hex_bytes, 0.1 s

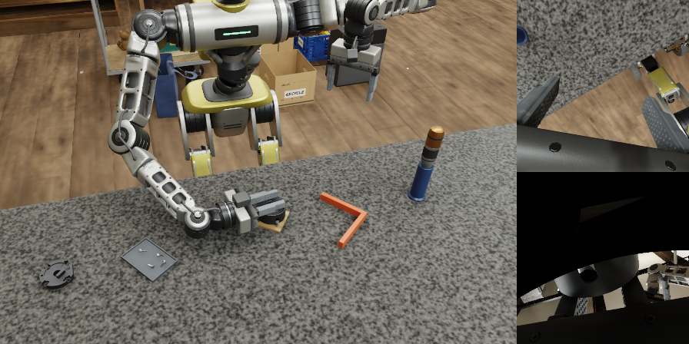R 51 778 829, 92 0 40, -40 -1 92, 31. L 238 573 1019, 0 100 0, -86 0 51, 96. Base. Camera 842, 0 64 77, 100 -1 0

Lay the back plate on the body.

7C78037C1800800800B7780080080080080080020A800800800
